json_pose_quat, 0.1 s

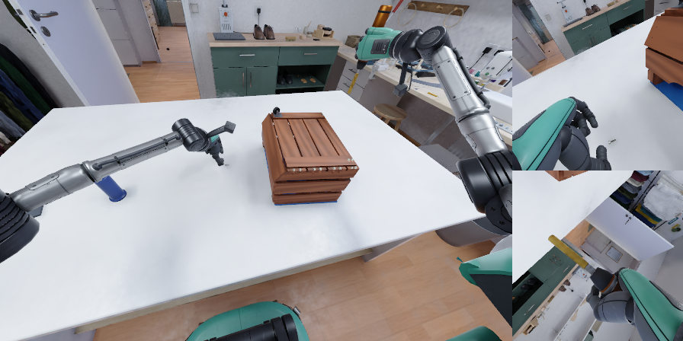R 746 -541 1112, 87 -49 -12, 47 87 -14, 0, tips 34 64 102, 20 39 66, 5 38 66, -9 34 62, -22 32 59. L 642 -26 803, 0 -28 -96, -100 7 -2, 20, tips 16 -19 107, 18 -64 108, 6 -44 74, -10 -40 67, -21 -39 59. Base. Head -14 37. Camera 163 -21 1244, 65 -19 -74, -23 -97 4
{"right": {"position": [0.746, -0.541, 1.112], "rotation": [0.629, 0.137, 0.735, -0.214], "gripper": 0.000, "thumb": [0.034, 0.064, 0.102], "index": [0.020, 0.039, 0.066], "middle": [0.005, 0.038, 0.066], "ring": [-0.009, 0.034, 0.062], "little": [-0.022, 0.032, 0.059]}, "left": {"position": [0.642, -0.026, 0.803], "rotation": [0.097, 0.676, -0.723, 0.102], "gripper": 0.020, "thumb": [0.016, -0.019, 0.107], "index": [0.018, -0.064, 0.108], "middle": [0.006, -0.044, 0.074], "ring": [-0.010, -0.040, 0.067], "little": [-0.021, -0.039, 0.059]}, "base": [0.000, 0.000, 0.000], "head": [-0.240, 0.652]}

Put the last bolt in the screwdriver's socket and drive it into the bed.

{"right": {"position": [0.745, -0.541, 1.113], "rotation": [0.627, 0.138, 0.736, -0.213], "thumb": [0.034, 0.065, 0.102], "index": [0.021, 0.047, 0.057], "middle": [0.005, 0.047, 0.059], "ring": [-0.011, 0.044, 0.055], "little": [-0.022, 0.041, 0.048]}, "left": {"position": [0.642, -0.018, 0.795], "rotation": [0.087, 0.674, -0.730, 0.076], "gripper": 0.009, "thumb": [0.017, -0.030, 0.106], "index": [0.018, -0.059, 0.108], "middle": [0.006, -0.043, 0.075], "ring": [-0.010, -0.040, 0.066]}}
